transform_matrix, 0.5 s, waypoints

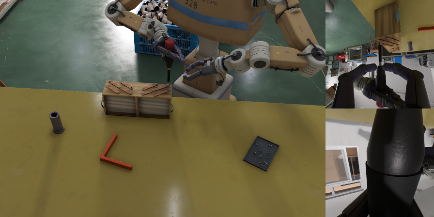R 443 65 1072, 64 76 2, -77 64 2, 0, tips 0 24 143, 0 31 158. L 377 83 982, 15 -85 -50, 98 18 0, 11, tips 0 14 130, 0 -14 131. Base. Camera 1282 575 1781, -60 -39 -70, -56 83 1
right matrix: 0.001 -0.765 0.644 0.443 0.028 0.644 0.765 0.065 -1.000 0.017 0.022 1.072; gripper: 0.000; thumb: 0.000 0.024 0.143; index: 0.000 0.031 0.158
left matrix: -0.088 0.984 0.153 0.377 0.492 0.176 -0.853 0.083 -0.866 0.000 -0.500 0.982; gripper: 0.011; thumb: 0.000 0.014 0.130; index: 0.000 -0.014 0.131
base: 0.000 0.000 0.000

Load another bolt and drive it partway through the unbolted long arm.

right matrix: -0.004 -0.765 0.644 0.443 0.023 0.644 0.765 0.065 -1.000 0.018 0.015 1.069; thumb: 0.005 0.061 0.104; index: -0.004 -0.030 0.136
left matrix: -0.087 0.985 0.150 0.377 0.492 0.174 -0.853 0.083 -0.866 -0.001 -0.500 0.982; thumb: 0.000 0.014 0.131
